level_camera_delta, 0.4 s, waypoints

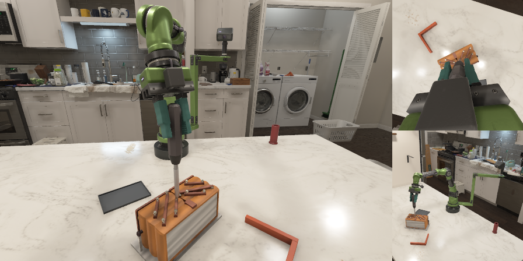R -40 127 366, 19 94 -29, -84 0 -55, 33. Camera 417, 0 33 94, 100 0 0

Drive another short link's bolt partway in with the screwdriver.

R500496498499500501490
